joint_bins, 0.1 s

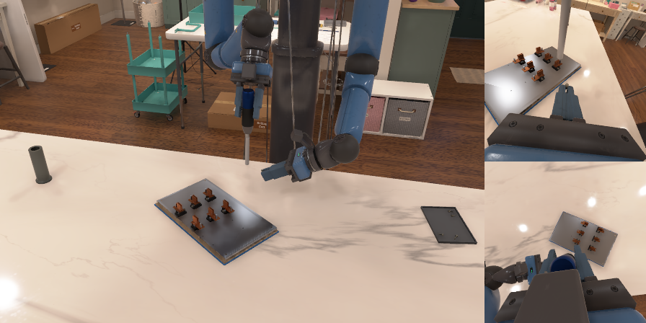R joints -37 -8 134 -18 -99 30, 411 -55 292, 52 0 -85, -1 -100 -1, 35. L joints -5 -5 80 63 -79 78, 380 -4 99, 1 -88 -48, -100 0 -1, 3. Torso joints 785. Camera 1369 166 747, -83 -20 -52, -24 97 0

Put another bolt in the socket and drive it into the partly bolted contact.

121 129 128 125 125 133 1 128 128 128 128 128 128 15 128
